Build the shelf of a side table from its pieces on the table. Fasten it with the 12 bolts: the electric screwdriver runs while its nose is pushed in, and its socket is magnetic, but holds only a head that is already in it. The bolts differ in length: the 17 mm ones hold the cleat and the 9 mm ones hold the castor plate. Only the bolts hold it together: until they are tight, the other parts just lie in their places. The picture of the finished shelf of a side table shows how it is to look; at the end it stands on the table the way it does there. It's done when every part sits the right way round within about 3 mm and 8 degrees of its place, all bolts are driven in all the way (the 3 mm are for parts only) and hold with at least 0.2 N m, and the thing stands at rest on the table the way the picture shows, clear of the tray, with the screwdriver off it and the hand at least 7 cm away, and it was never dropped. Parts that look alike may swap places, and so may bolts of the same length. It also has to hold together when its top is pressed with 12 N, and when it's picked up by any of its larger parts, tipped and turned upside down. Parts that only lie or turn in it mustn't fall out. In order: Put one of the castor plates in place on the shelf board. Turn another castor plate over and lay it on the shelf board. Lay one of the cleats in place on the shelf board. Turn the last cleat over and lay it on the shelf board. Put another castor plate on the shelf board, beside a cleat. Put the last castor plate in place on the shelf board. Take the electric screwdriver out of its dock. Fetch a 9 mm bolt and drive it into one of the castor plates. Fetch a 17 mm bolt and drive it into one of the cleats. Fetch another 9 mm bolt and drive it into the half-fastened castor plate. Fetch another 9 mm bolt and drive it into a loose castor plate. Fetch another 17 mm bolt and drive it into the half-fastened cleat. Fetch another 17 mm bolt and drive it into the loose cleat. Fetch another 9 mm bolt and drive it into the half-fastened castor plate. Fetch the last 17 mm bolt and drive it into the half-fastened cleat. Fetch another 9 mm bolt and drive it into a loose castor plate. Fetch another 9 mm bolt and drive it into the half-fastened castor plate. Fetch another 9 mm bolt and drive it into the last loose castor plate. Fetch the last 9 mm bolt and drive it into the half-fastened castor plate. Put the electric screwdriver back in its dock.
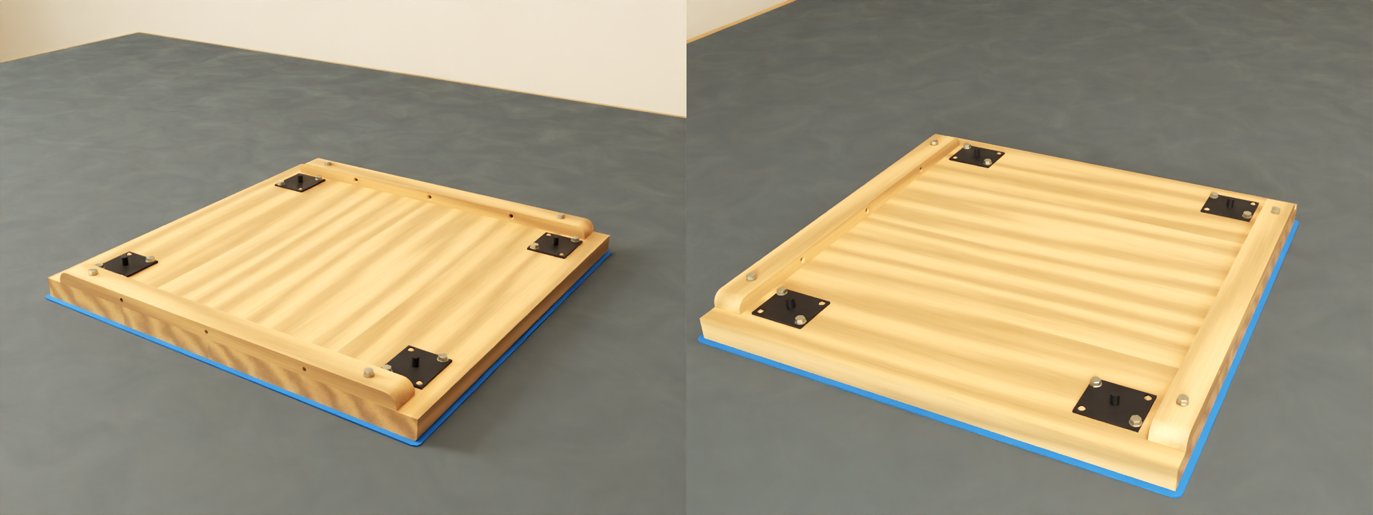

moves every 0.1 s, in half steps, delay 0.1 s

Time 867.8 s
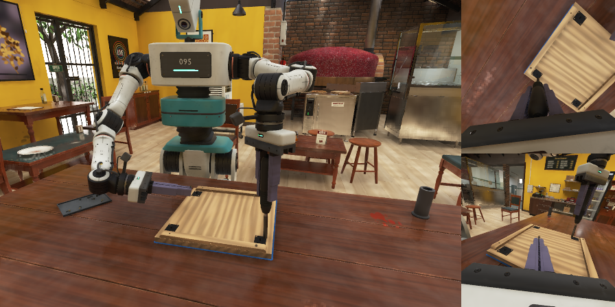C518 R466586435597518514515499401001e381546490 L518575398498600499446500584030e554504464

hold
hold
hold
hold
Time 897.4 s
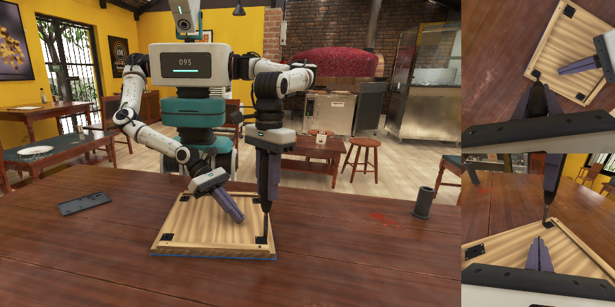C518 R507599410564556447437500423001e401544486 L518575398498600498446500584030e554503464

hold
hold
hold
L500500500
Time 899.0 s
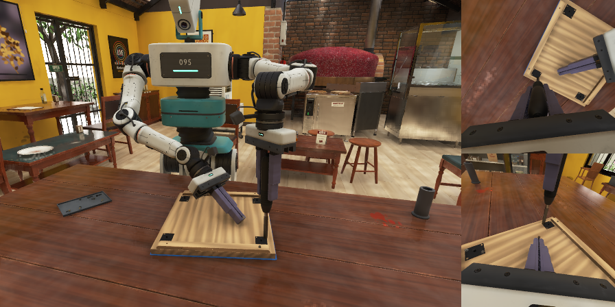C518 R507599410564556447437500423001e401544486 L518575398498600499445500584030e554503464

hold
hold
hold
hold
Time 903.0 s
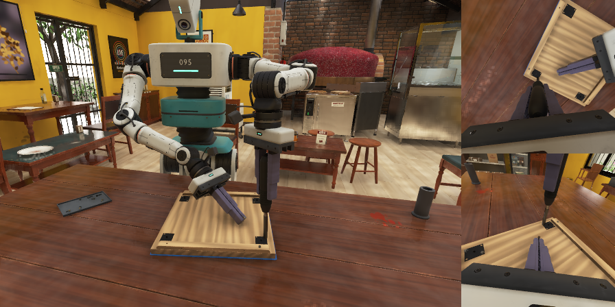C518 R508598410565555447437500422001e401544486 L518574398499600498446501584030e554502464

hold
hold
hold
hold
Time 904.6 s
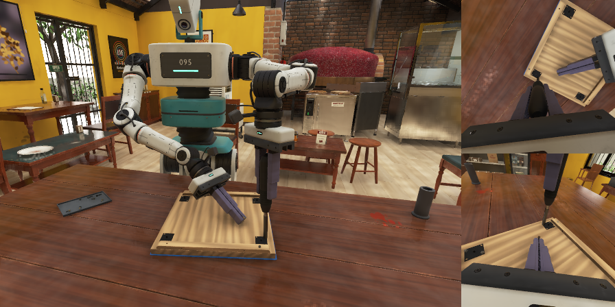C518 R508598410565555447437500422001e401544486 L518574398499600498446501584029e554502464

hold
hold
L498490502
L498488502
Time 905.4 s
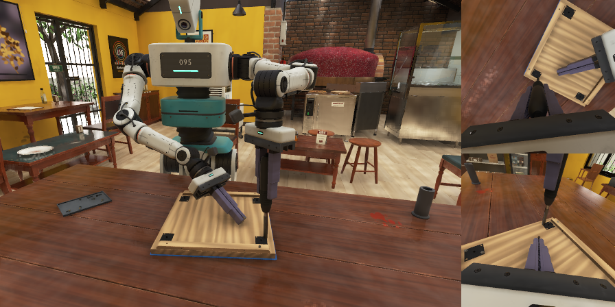C518 R508598410565555447437500422001e401544486 L518574398498600498446501584030e554502464

hold
hold
L498490502
hold
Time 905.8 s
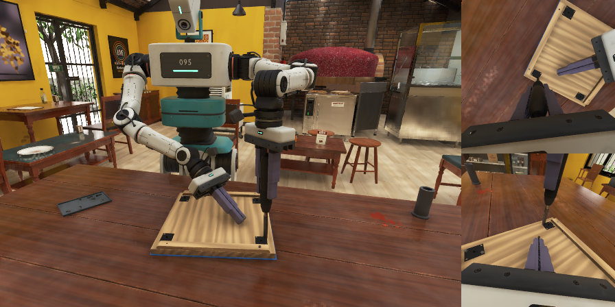C518 R508598410565555447437500422001e401544486 L518574398498600498446501584029e554502464

hold
hold
hold
hold
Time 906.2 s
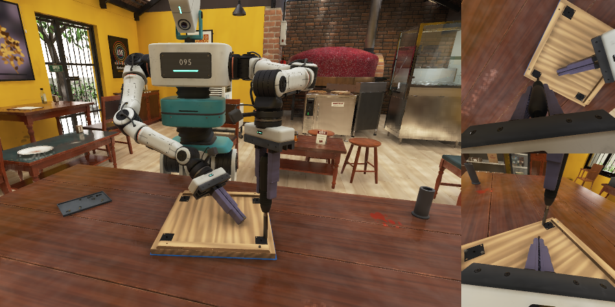C518 R508599410565555447437500422001e402544486 L518574398498600498446501584030e554502464

hold
hold
hold
hold
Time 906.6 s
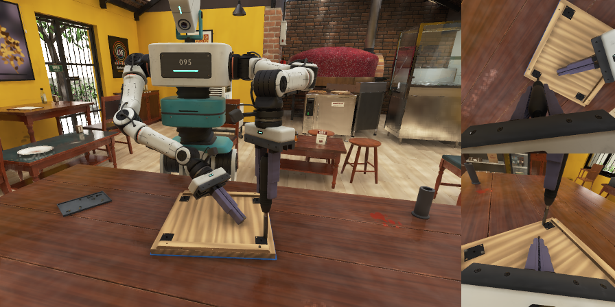C518 R508599410565555447437500422001e402544486 L518574398498600498446501584030e554502464

hold
hold
hold
hold
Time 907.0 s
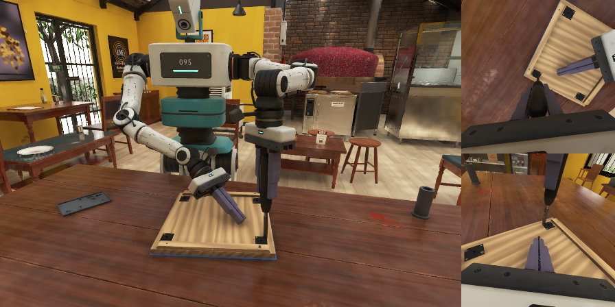C518 R508599410565555447437500422001e402544486 L518574398498600498446501584030e554502465

hold
hold
hold
hold
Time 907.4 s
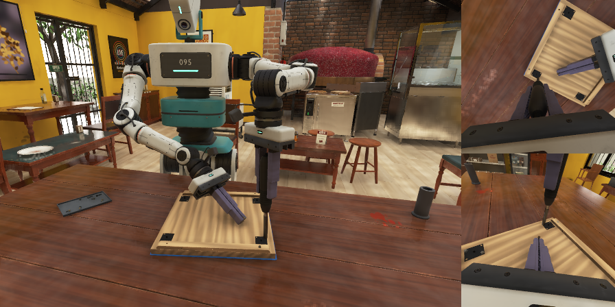C518 R508599410565555447437500422001e402544486 L518574398498600498446501584030e554502465

hold
hold
hold
hold
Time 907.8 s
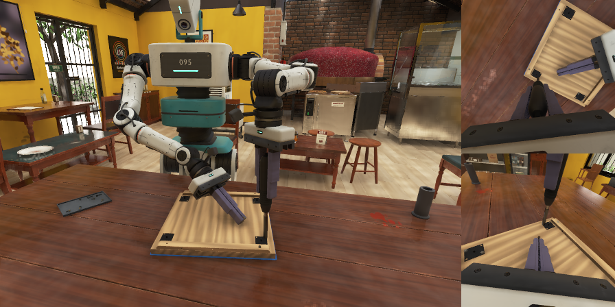C518 R508599410565555447437500422001e402544486 L518574398498600498446501584030e554502465

L498494502
L498492502
hold
L500494502
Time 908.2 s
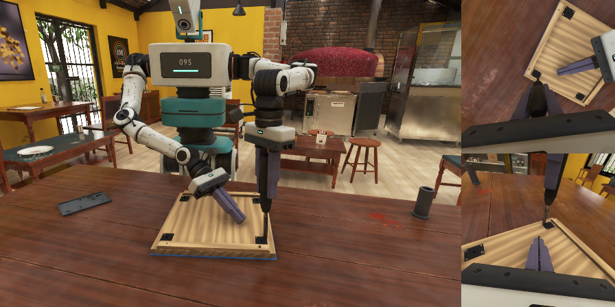C518 R508599410565555447437500422001e402544486 L518573398498600498446500584030e554502464

L500492502
hold
hold
hold
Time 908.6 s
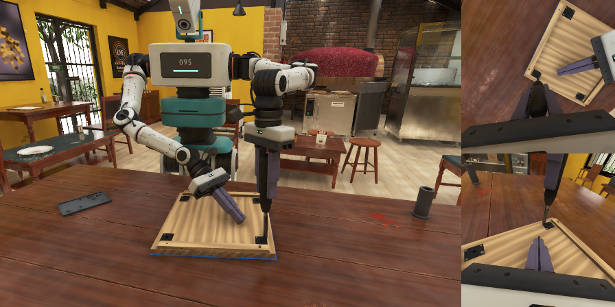C518 R508599410565555447437500422001e402544486 L518573398498600498446501584030e555502465

hold
hold
L498496502
L500494502
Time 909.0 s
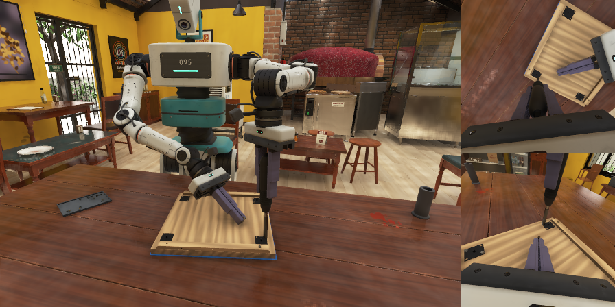C518 R508599410565555447437500422001e402544486 L518573398498600498446501584030e554502465

hold
hold
hold
hold
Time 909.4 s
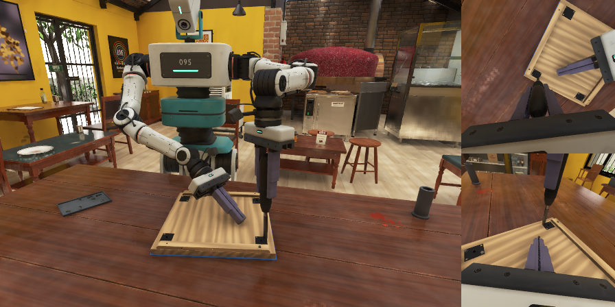C518 R508599410565555447437500422001e402544486 L518573398498600498446501584030e555502465

hold
hold
hold
hold
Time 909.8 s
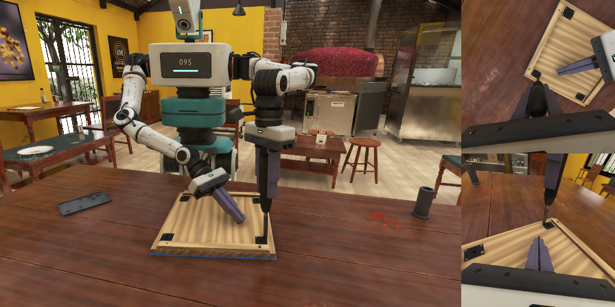C518 R508599410565555447437499422001e402544486 L518573398498600498446501584030e555502465

hold
hold
hold
hold
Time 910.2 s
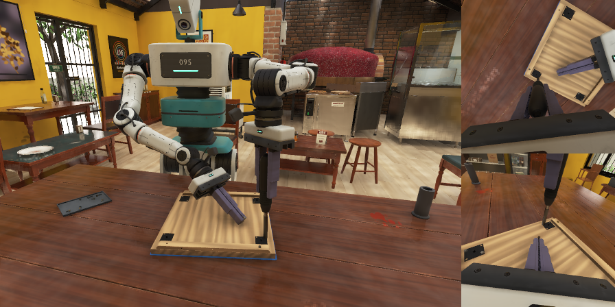C518 R508599410565555447437500422001e402544486 L517573398498600497446501584030e555502465

hold
hold
hold
hold
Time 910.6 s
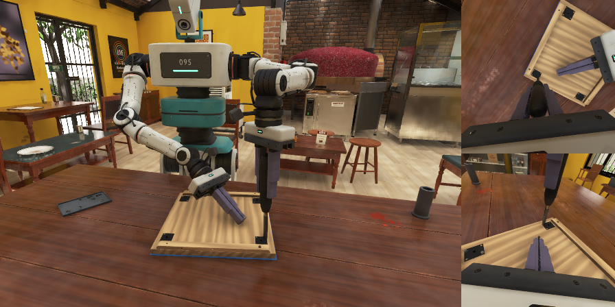C518 R508599410565555447437500422001e402544486 L518573398498600498446501584030e555502465

hold
hold
hold
hold
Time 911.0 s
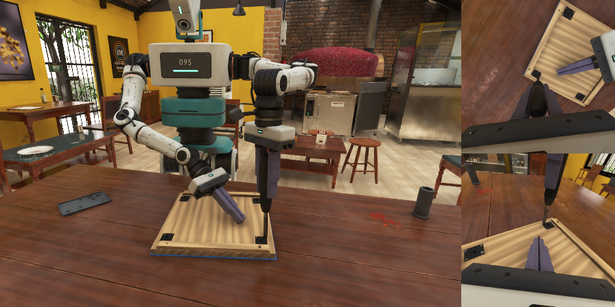C518 R508599410565555447437500422001e402544486 L518573398498600498446501584030e554502465

hold
hold
hold
hold
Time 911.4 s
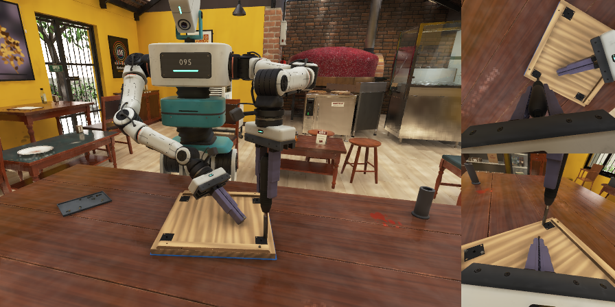C518 R508599410565555447437500422001e402544486 L518573398498600498446501584030e555502465

hold
hold
hold
hold
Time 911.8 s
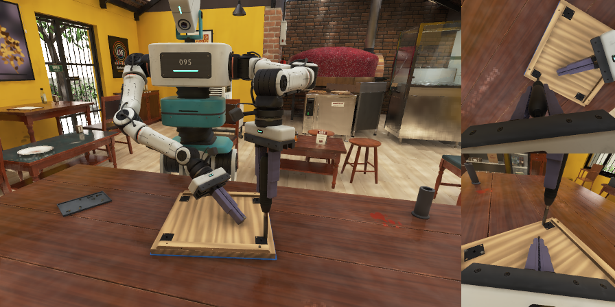C518 R508599410565555447437500422001e402544486 L518573398498600498446501584030e555502465

hold
hold
hold
hold
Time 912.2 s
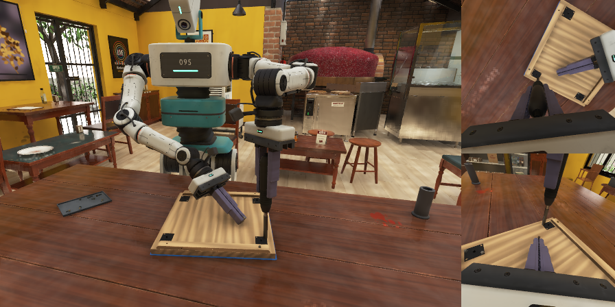C518 R508599410565555447437500422001e402544486 L518573398498600498446501584030e555502465

hold
hold
hold
hold
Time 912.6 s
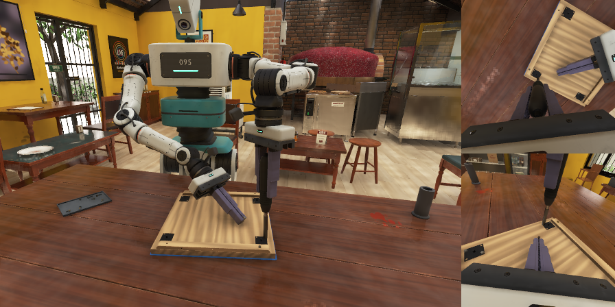C518 R508599410565555447437499422001e402544486 L518573398498600498446501584030e555502465

hold
hold
hold
hold
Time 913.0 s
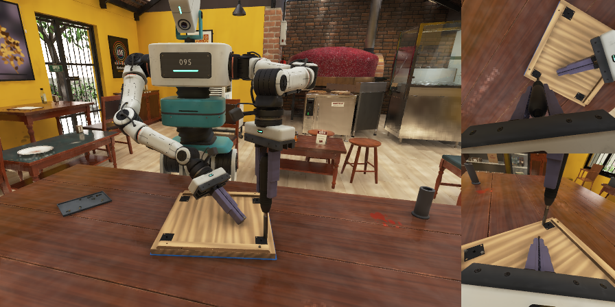C518 R508599410565555447437500422001e402544486 L518573398498600498446501584030e555502465

hold
hold
hold
hold
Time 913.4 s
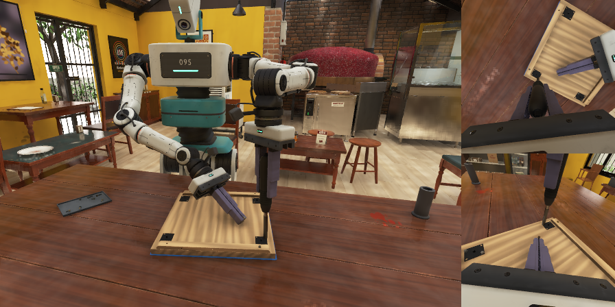C518 R508599410565555447437500422001e402544486 L518573398498600498446501584030e555502465

hold
hold
hold
hold
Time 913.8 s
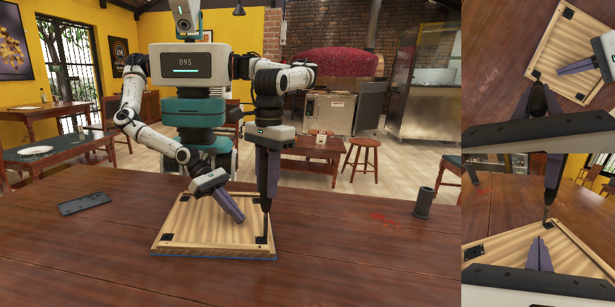C518 R508599410565555447437499422001e402544486 L518573398498600498446501584030e555502465

hold
hold
hold
hold
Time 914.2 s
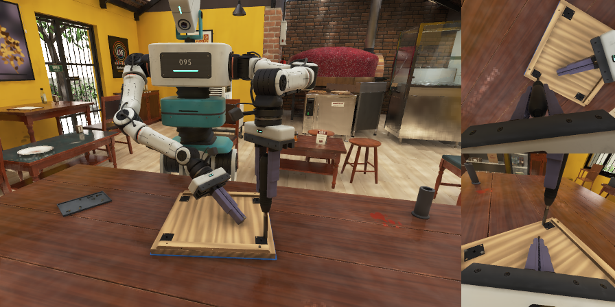C518 R508599410565555447437500422001e402544486 L517573398498600497446501584030e555502465

hold
hold
hold
hold
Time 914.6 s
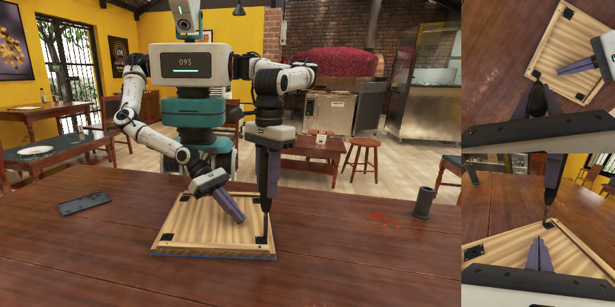C518 R508599410565555447437499422001e402544486 L518573398498600498446501584030e555502465

hold
hold
hold
hold
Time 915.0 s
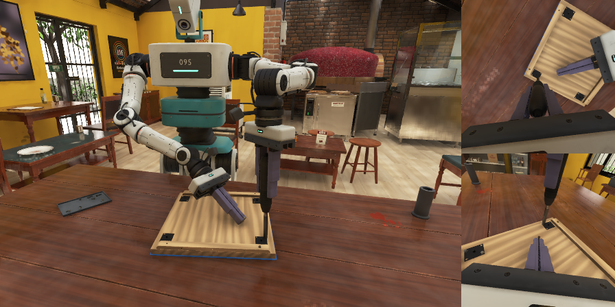C518 R508599410565555447437500422001e402544486 L518573398498600497446501584030e555502465

hold
hold
hold
hold
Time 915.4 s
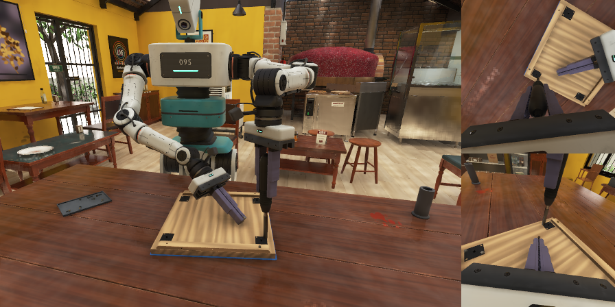C518 R508599410565555447437500422001e402544486 L518573398498600497446501584030e555502465

hold
hold
hold
hold
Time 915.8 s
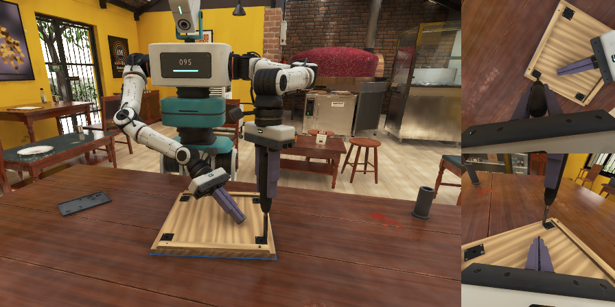C518 R508599410565555447437500422001e402544486 L518573398498600498446501584030e554502465

hold
hold
hold
hold
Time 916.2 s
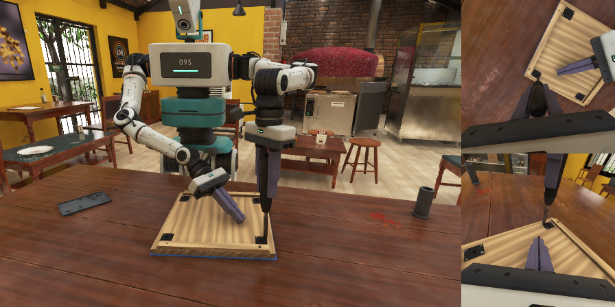C518 R508599410565555447437499422001e402544486 L518573398498600498446501584030e555502465

hold
hold
hold
hold
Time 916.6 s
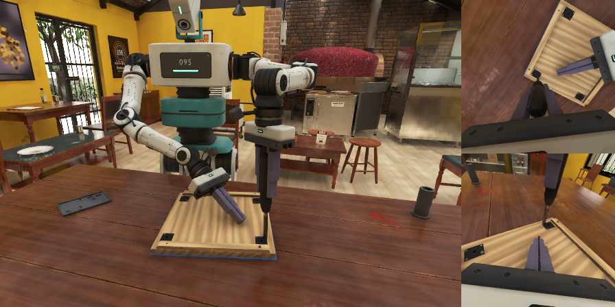C518 R508599410565555447437499422001e402544486 L518573398498600497446501584030e555502465

hold
hold
hold
hold
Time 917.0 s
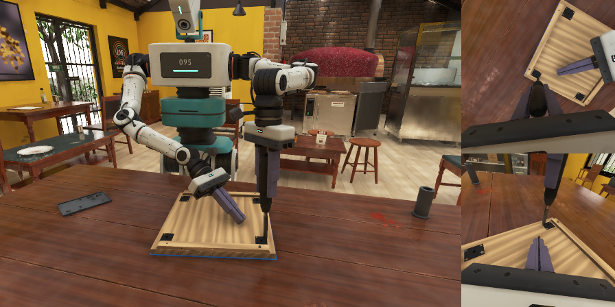C518 R508599410565555447437500422001e402544486 L518573398498600497446501584030e555502465

R494518503
R494520503
R494522503
R494524503
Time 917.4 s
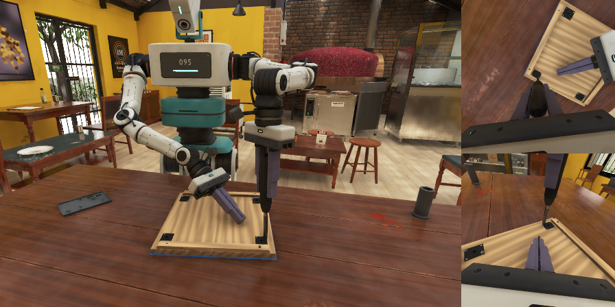C518 R508599410565555447437499422001e402544486 L517573398498600497446501584030e555502465

R494526503
R494528503
hold
hold
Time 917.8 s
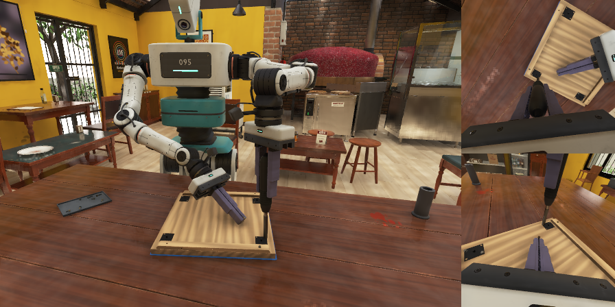C518 R508598410565554447437499422001e402545486 L518573398498600497446501584030e555502465

hold
hold
hold
hold
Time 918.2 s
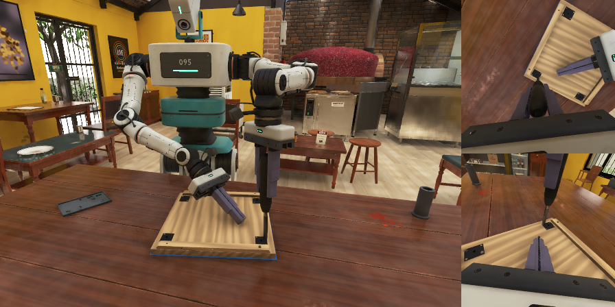C518 R508598410565554447437499422001e402545486 L518573398498600497446501584030e555502465

hold
hold
L500496502
L500496502502500500500
